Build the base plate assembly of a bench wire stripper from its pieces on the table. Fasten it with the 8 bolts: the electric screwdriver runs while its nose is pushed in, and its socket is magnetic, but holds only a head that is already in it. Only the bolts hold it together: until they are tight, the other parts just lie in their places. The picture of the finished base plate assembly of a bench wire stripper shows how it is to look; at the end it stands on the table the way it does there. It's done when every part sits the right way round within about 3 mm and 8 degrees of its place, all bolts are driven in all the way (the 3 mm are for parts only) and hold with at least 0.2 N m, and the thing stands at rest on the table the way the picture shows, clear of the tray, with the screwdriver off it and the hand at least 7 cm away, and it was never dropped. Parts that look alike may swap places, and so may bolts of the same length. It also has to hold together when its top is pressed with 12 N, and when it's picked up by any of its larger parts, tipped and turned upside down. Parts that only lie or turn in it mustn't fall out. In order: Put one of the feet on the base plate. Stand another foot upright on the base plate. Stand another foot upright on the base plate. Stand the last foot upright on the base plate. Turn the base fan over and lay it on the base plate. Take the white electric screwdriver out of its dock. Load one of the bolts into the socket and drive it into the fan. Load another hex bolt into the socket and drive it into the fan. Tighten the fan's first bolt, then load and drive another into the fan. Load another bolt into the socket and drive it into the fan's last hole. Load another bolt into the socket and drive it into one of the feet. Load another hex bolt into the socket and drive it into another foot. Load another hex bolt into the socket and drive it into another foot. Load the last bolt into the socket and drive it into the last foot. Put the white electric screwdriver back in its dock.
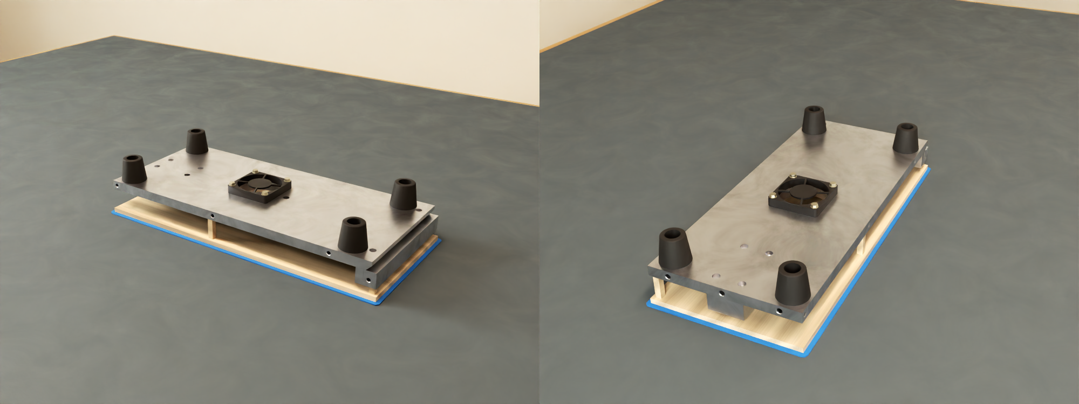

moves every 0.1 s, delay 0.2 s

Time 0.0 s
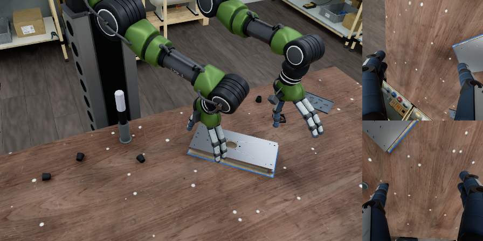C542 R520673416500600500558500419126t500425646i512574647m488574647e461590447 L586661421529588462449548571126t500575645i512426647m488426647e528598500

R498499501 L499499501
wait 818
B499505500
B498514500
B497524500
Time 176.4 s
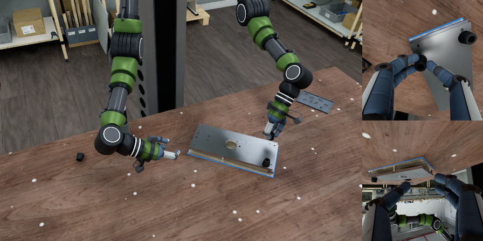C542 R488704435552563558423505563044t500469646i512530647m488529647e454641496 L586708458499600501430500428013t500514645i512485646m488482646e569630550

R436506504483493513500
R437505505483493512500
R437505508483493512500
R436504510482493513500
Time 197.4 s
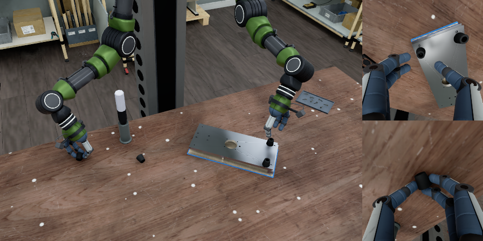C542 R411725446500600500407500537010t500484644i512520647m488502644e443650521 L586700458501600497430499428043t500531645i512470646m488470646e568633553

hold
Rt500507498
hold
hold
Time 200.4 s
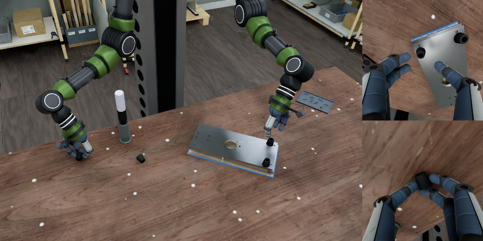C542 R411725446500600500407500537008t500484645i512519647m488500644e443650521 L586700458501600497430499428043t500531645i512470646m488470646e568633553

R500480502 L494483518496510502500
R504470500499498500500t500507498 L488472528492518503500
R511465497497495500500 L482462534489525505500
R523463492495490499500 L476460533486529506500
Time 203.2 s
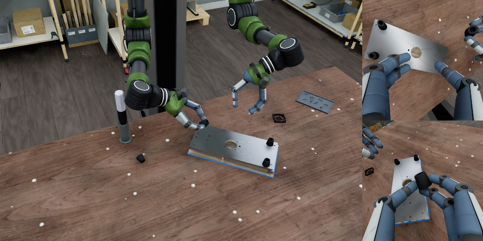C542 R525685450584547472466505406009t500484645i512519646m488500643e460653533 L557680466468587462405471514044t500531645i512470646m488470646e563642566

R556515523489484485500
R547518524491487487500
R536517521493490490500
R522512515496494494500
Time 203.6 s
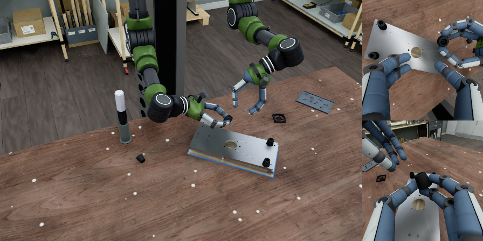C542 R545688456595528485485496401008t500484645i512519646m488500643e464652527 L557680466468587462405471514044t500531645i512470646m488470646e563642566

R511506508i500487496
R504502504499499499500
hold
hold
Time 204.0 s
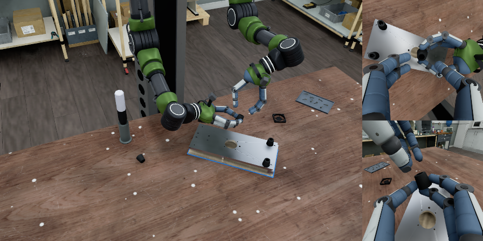C542 R552692461597520490491492401008t500484645i512518646m488500643e466652525 L557680466468587462405471514044t500531645i512470646m488470646e563642566

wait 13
Rt500507498
hold
hold
hold
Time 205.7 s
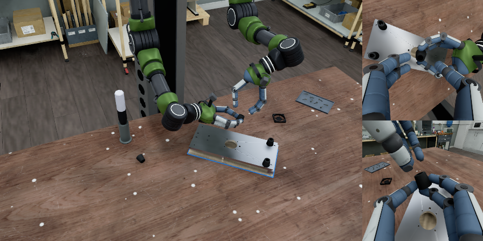C542 R552692461597520490492492401009t500483645i512518646m488500643e466652525 L557680466468587462405471514044t500531645i512470646m488470646e563642566

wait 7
L500501500500501501500
L499507497500501502500
L498512495500502503500
L496515494500501503500t500494499i500505499m500505499
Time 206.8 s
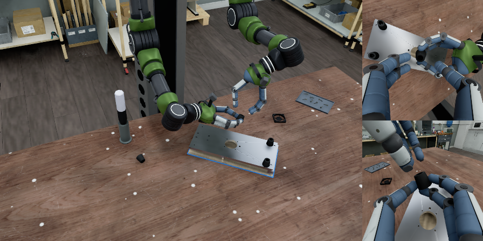C542 R552692461597520490492492401009t500483645i512518646m488500643e466652525 L557680465468587462405471514044t500531645i512470646m488470646e563642565

L494515494500501502500t500488497i500510498m500509498
L494512495t500482495i500515497m500515497
L496508497t500503502i500499501m500499501
L498504499500500500500
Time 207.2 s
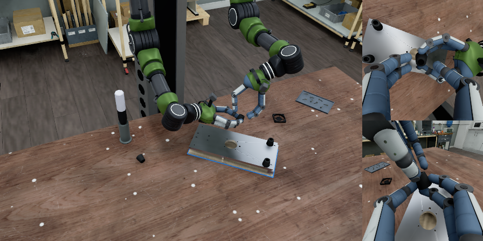C542 R552692461597520490492492401009t500483645i512518646m488500643e466652525 L556685463464586463407468515029t500522643i512476645m488476645e564640563

hold
hold
hold
hold
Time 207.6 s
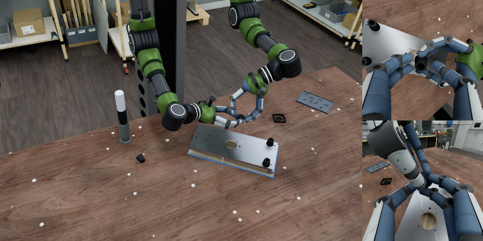C542 R552692461597520490492492401009t500483645i512518646m488500643e466652525 L555687462464586463407468515037t500528646i512474647m488474646e564640562

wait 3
Lt500498500i500501500m500501500
Lt500494500i500505500m500505500
hold
Lt500494500i500505500m500505500
Lt500494500i500505500m500505500
Lt500494500i500505500m500505500
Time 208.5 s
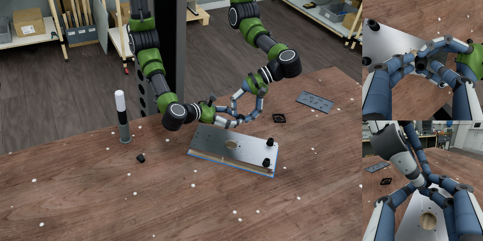C542 R552692461597520490492492401009t500483645i512518646m488500643e466652525 L555687462464586463407468515027t500522646i512478647m488478646e564640562

Lt500494500i500505500m500505500
Lt500494500i500505500m500505500
Lt500497500i500505500m500499500
Lt500497499i500501500m500501500
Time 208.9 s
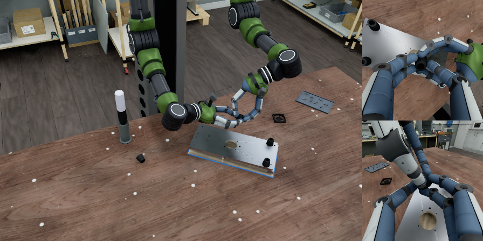C542 R552692461597520490492492401009t500483645i512518646m488500643e466652525 L555687462464586463407468515016t500516646i512483647m488483647e564640562

Ri500487495 Lt500493497i500504498m500505498
Lt500490495i500507497m500509497
Lt500489495i500509496m500510496
Lm500510497
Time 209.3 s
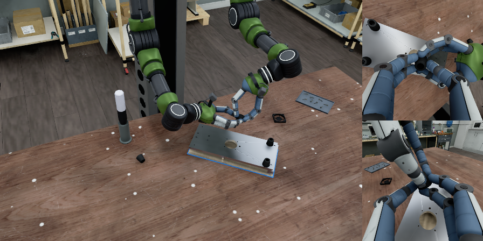C542 R552692461597520490492492401009t500483645i512518646m488500643e466652525 L555687462464586463407468515014t500514645i512484647m488483647e564640562

hold
hold
hold
hold
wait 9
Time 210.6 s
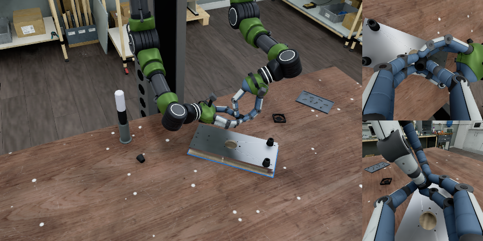C542 R552692461597520490492492401009t500483646i512518646m488500643e466652525 L555687462464586463407468515013t500514645i512484646m488483647e564640562

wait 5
Ri500488496
Rt500503499i500494498
Rt500499500i500501500
Rt500498500i500502500m500502500
Rt500497500i500503500m500503500
Rt500496500i500503500m500505500
Rt500492500i500508500m500516502
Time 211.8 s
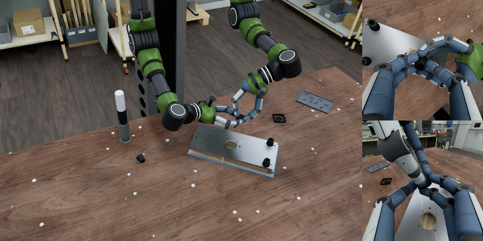C542 R552692461597520490492492401013t500481646i512521646m488501643e466652525 L555687462464586463407468515013t500514645i512484646m488483647e564640562

Rt500486500i500515500m500526503
Rt500489500i500511500m500525503
Ri500504500
Rm500508500
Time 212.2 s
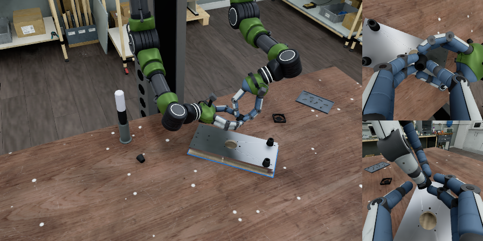C542 R552692461597520490492492401042t500469646i512533647m488523646e466652525 L555687462464586463407468515013t500514645i512484646m488483647e564640562

Rm500504500 Lm500510496
hold
R493498502
R484496504t500501500i500499500m500499500 Lt500491497
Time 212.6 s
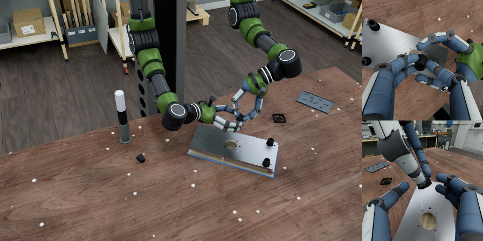C542 R552692461597520490492492401048t500467646i512532647m488531647e466652525 L555687462464586463407468515013t500514645i512484646m488483646e564640562

R475495502497500501500
R469494498492500502500
R467495491483499504500t500503500i500498500m500498500 Lt500490496m500509497
R466497484474497506500t500506498i500495499m500496499
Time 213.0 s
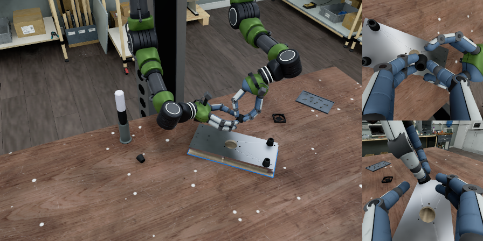C542 R546691461597521489492489401047t500467646i512532647m488531647e463652528 L555687462464586463407468515013t500514645i512485646m488484646e564640562

R466499480468495508500t500509498i500493499m500493499
R465500478465494509500t500499500i500500501m500501500
R465501480465492510500i500502501
R465502482465490511500
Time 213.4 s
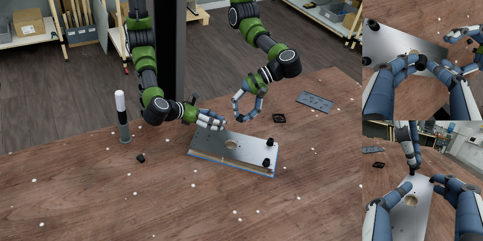C542 R534690455596523486498457410036t500474644i512527646m488526646e462652529 L555687462464586463407468515013t500514645i512485646m488484646e564640562

R465503483466489512500
R465503484467487512500
R465504486469486513500 L502494504
R465505487470484514500 L505487507
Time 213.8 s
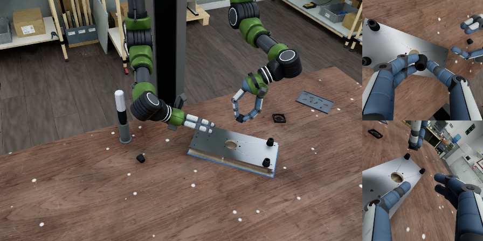C542 R522692448595529488515426435043t500469645i512529647m488530646e460652529 L555687462464586463407468515013t500514645i512485646m488484646e564640562

R465506489471483515500 L498488506503497499500
R466506491471482516500 L483497502507492496500
R466507493473481518500 L466509496511487494500
R466507494474480519500 L453518493514484492500
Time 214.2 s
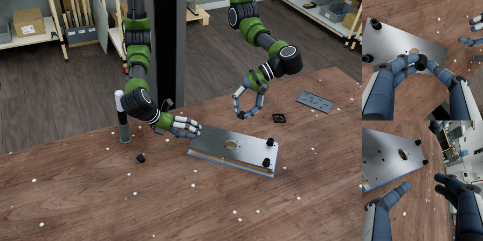C542 R510694444591541494537413469044t500469645i512529647m488530646e460652528 L554684463467587465406469511013t500514645i512485646m488484646e562641563

R466508495476479520500 L448523491516482491500
R467509496477478520500 L446524490516482490500
R467510498479477521500 L446525489516481490500
R467510499480477523500 L446525490516481490500
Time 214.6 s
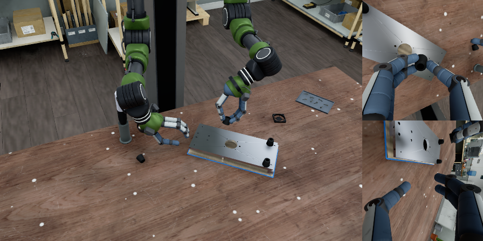C542 R499697442581559500558419506044t500469645i512529647m488530646e459652529 L538691460482595476403478488013t500514645i512485646m488484646e554641561

R466511501482477524500 L446525491516482491500
R467512502483477525500 L447525492515482491500
R468512504485477525500 L457524494512486493500
R469513505486478526500 L472524496508490495500
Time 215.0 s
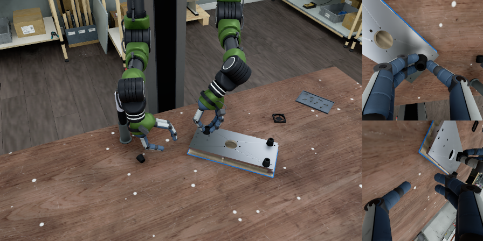C542 R487702441562578505571441539044t500469645i512529647m488530646e459653532 L521701456496600493407493464013t500514645i512485646m488484646e545636553

R469514507488478528500 L487518499
R469515507490478529500 L496511501
R469514508491478529500
R468515509492479530500
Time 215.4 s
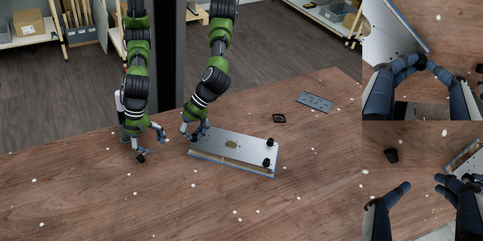C542 R476707442534594505570471565044t500469645i512529647m488530646e459653537 L514707455500600501410500456013t500514645i512485646m488484646e540630546

R473518509494483525500
R481521507496488518500
R490518505498493510500
R496511503
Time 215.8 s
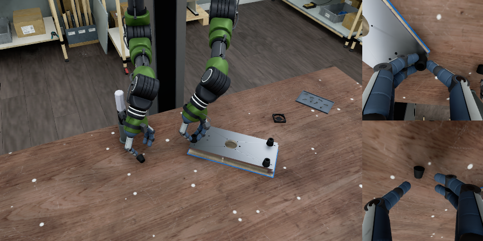C542 R466713444505600501560496580044t500469645i512529647m488530646e459653543 L514708455500600500410500456013t500514645i512485646m488484646e540630546

R499504502
hold
hold
hold
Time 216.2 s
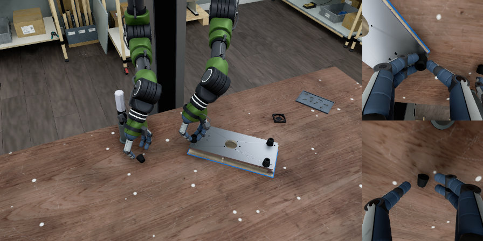C542 R464716445501600501557499582044t500469645i512529647m488530646e458653544 L514708455500600500410500456013t500514645i512485646m488484646e540630546

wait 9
Lm500510497
hold
hold
hold
hold
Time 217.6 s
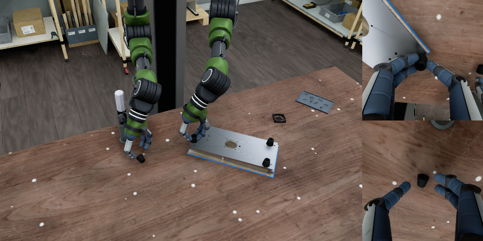C542 R464716445501600500557499582044t500469645i512529647m488530646e458653544 L514708455500600500410500456013t500514645i512485646m488484646e540630546

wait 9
Lt500491497m500510496
hold
hold
Li500507498
hold
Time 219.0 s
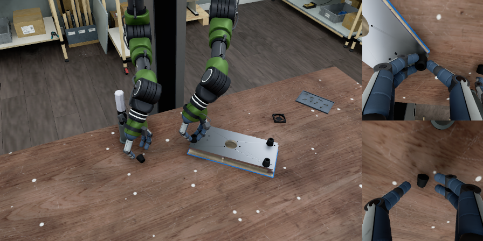C542 R464716445501600500557499582044t500469645i512529647m488530646e458653544 L514708455500600500410500456013t500514646i512485646m488484646e540630546

hold
hold
Lt500490496
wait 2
L501502501
L502508501501500500500
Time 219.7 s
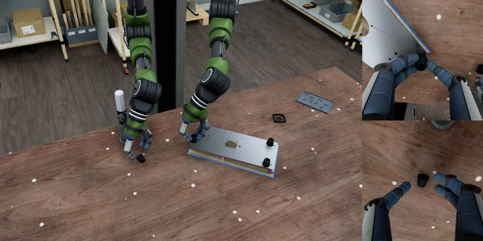C542 R464716445501600500557499582044t500469645i512529647m488530646e458653544 L514708455500600500410500456013t500514645i512485646m488484646e540630546

L502512501502500499500
L502512501
L501509501502500500500
L501506502
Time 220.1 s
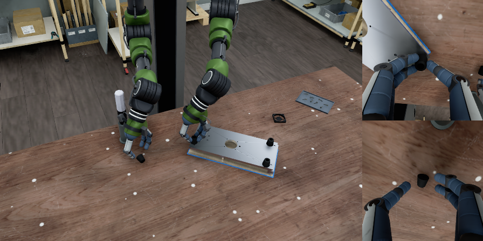C542 R464716445501600500557499582044t500469645i512529647m488530646e458653544 L514711455501600502410501456013t500514645i512485646m488484646e540628543

L501504502500500500500
L501504502
hold
hold
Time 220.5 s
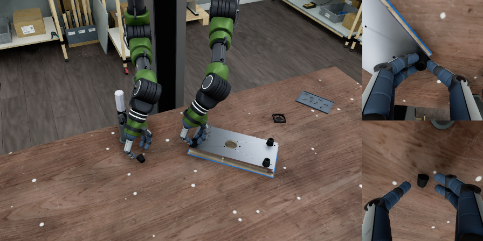C542 R464716445501600500557499582044t500469645i512529647m488530646e458653544 L514713455501600503410502456013t500514645i512485646m488484646e540626542

hold
hold
hold
hold
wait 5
